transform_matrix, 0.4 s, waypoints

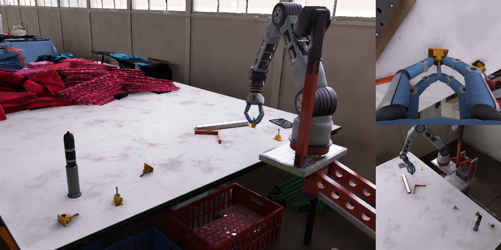R 696 -123 64, -21 28 -94, -86 -50 4, 16, tips 18 -15 146, 18 17 146, -18 6 143, -18 -7 143. Base. Camera -363 1287 635, 70 -63 -33, -66 -75 2
matrix: 0.462 -0.863 -0.206 0.696 -0.817 -0.504 0.281 -0.123 -0.346 0.038 -0.937 0.064; gripper: 0.016; thumb: 0.018 -0.015 0.146; index: 0.018 0.017 0.146; middle: -0.018 0.006 0.143; ring: -0.018 -0.007 0.143
base: 0.000 0.000 0.000

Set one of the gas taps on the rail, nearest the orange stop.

matrix: 0.728 -0.590 -0.349 0.790 -0.566 -0.805 0.180 -0.029 -0.387 0.067 -0.920 0.095; gripper: 0.001; thumb: 0.018 -0.006 0.142; index: 0.017 0.002 0.141; middle: -0.018 0.002 0.142; ring: -0.018 -0.003 0.142
